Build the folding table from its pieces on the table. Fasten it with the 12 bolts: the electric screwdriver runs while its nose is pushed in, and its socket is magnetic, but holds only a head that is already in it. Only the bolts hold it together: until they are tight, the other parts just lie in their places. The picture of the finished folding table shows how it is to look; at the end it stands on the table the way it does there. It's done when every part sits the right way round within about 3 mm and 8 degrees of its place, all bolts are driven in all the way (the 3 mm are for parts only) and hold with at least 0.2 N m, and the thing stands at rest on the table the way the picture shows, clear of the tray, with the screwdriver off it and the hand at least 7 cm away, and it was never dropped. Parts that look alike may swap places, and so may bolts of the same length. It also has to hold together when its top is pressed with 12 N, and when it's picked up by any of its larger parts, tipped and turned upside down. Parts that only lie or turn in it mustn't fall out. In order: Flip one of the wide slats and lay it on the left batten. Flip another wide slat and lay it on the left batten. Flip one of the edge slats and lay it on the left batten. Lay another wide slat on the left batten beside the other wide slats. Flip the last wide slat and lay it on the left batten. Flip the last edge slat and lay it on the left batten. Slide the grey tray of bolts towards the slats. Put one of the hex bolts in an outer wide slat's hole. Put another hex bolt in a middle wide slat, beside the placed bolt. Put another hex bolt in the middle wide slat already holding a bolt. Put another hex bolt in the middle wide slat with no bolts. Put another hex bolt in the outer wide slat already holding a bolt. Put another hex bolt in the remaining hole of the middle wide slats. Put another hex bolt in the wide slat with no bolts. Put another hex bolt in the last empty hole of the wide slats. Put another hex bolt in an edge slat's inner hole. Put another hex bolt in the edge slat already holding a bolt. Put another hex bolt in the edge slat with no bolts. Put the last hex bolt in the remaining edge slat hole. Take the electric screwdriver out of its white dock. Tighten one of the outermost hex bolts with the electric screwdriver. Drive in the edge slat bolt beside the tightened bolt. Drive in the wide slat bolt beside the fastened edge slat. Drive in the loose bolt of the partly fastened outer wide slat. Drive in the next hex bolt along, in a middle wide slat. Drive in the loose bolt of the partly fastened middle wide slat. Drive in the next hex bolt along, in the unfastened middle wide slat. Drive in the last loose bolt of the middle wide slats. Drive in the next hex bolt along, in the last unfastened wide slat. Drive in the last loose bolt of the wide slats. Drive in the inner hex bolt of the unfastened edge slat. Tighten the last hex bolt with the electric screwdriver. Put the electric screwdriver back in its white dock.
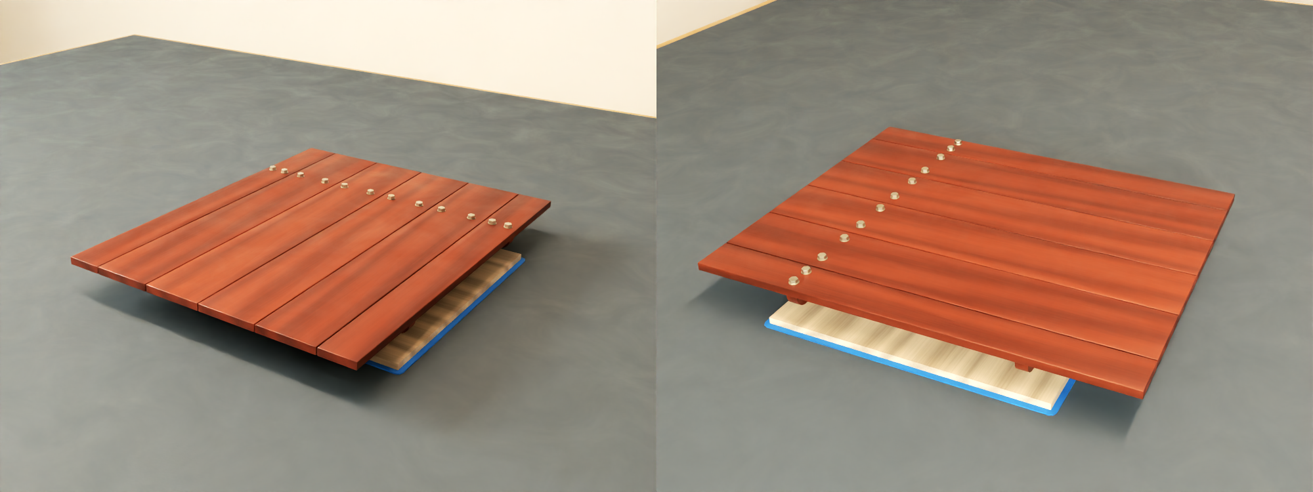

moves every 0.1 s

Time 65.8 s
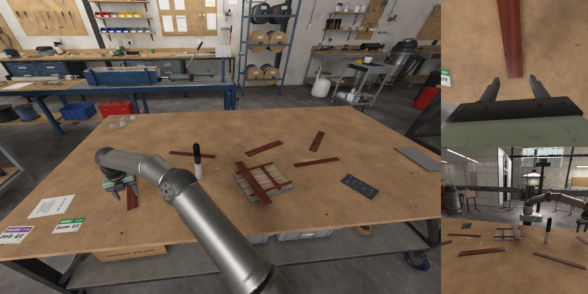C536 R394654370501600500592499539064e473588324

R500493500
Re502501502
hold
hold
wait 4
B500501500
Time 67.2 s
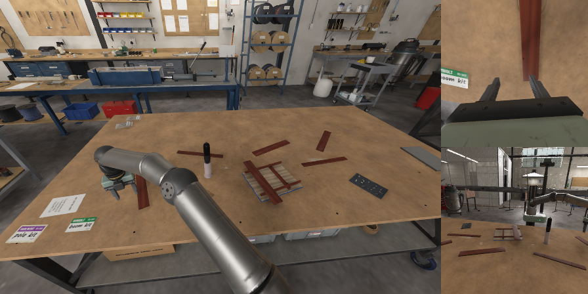C536 R394652370501600500592499539064e473587324

B500547501
B500536501
B500521500
hold
hold
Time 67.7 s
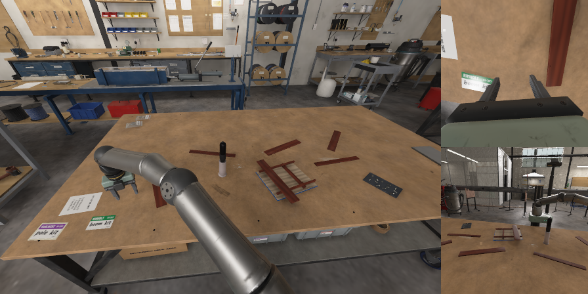C536 R394652370501600500592499539064e473588324

hold
hold
hold
hold
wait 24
R501500500
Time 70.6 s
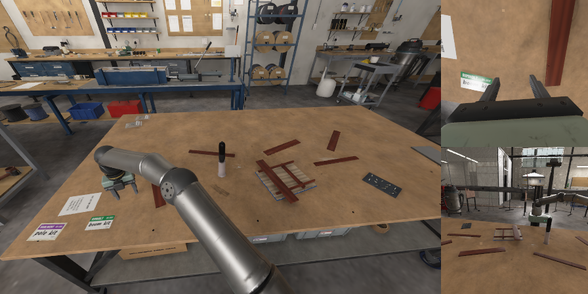C536 R394652370501600500592499539064e473587324

R510502499
R521504499
R535506498
R544507497
R549509498
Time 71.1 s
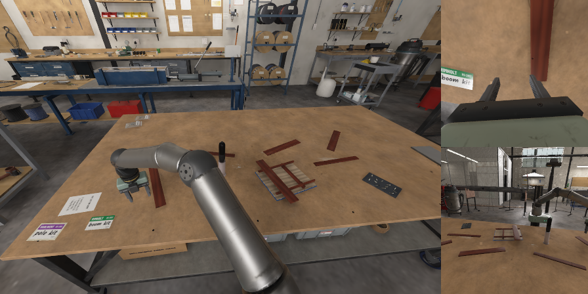C536 R408655369501600501592499539064e486575328

R549513499
R543520499
R533525498e520495507
R518526498
R507522500
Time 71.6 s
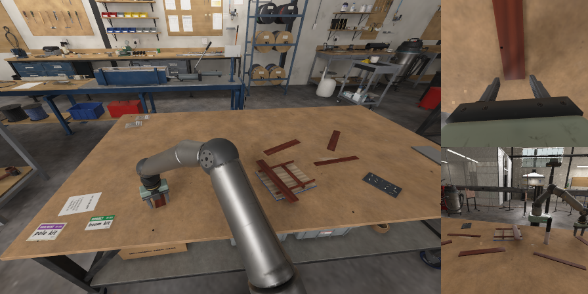C536 R428667369501600500592499539064e499567331

R501514500
R500507500
hold
hold
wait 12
R500502500500500500496
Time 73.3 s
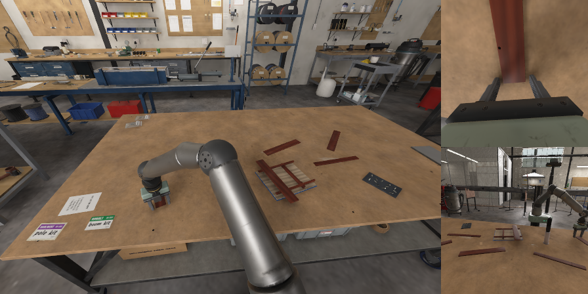C536 R429670369501600500592499539064e498569332

hold
R500502500500500500496
hold
R500502500500500500496
hold
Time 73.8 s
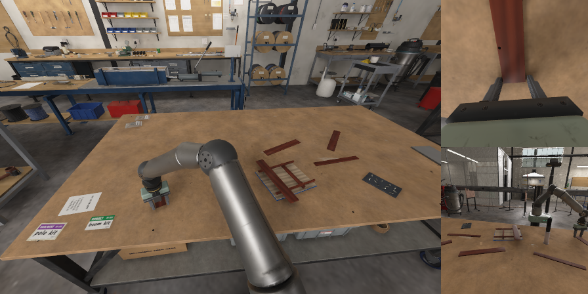C536 R429670369501600500592499539054e498569332

R500502500500500500496
hold
R500502500500500500496
hold
R500502500500500500496
hold
R500502500500500500496
R500502500500500500505
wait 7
R500498499500500500509
